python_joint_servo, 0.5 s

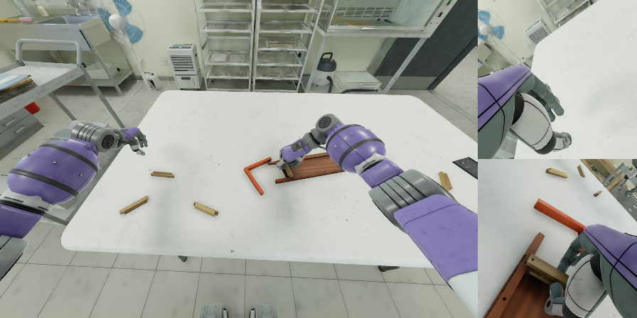R joints 76 28 -44 49 87 -82 -98, 560 -197 778, 7 2 -100, -19 98 1, 6, tips 18 31 106, 18 61 108, 6 45 65, -10 42 57. L joints 56 49 -27 82 37 -52 25, 612 389 839, 13 2 -99, -98 -14 -13, 26, tips 15 -26 125, 20 -67 125, 4 -67 126, -13 -67 122. Torso joints 429. Base. Head 0 50. Camera 164 0 1307, 64 0 -77, 0 -100 0
right.servo_j([1.329, 0.492, -0.771, 0.853, 1.521, -1.440, -1.714])
right.gripper.move(0.006)
right.move_thumb(0.018, 0.031, 0.106)
right.move_index(0.018, 0.061, 0.108)
right.move_middle(0.006, 0.045, 0.065)
right.move_ring(-0.010, 0.042, 0.057)
left.servo_j([0.969, 0.848, -0.470, 1.432, 0.641, -0.903, 0.428])
left.gripper.move(0.026)
left.move_thumb(0.015, -0.026, 0.125)
left.move_index(0.020, -0.067, 0.125)
left.move_middle(0.004, -0.067, 0.126)
left.move_ring(-0.013, -0.067, 0.122)
torso.move(0.429)
base.move(0.000, 0.000, 0.000)
head.move(0.000, 0.873)

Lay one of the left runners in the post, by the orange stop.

right.servo_j([1.311, 0.500, -0.776, 0.876, 1.507, -1.426, -1.700])
right.gripper.move(0.000)
right.move_thumb(0.017, 0.033, 0.105)
right.move_index(0.019, 0.056, 0.106)
right.move_middle(0.006, 0.045, 0.064)
right.move_ring(-0.010, 0.042, 0.058)
left.gripper.move(0.025)
left.move_thumb(0.015, -0.027, 0.125)
left.move_index(0.021, -0.068, 0.126)
